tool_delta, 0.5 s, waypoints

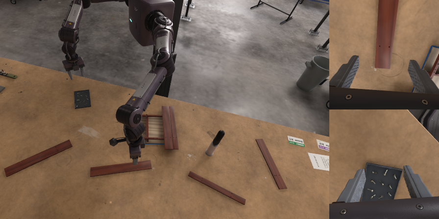R -444 928 982, 0 100 0, 83 0 56, 60. L -33 887 442, 1 100 0, -19 0 98, 78. Base. Camera 1038, 10 77 63, 99 -12 0

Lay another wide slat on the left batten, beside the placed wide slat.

R500500500 L521503641500500500492 B500500500
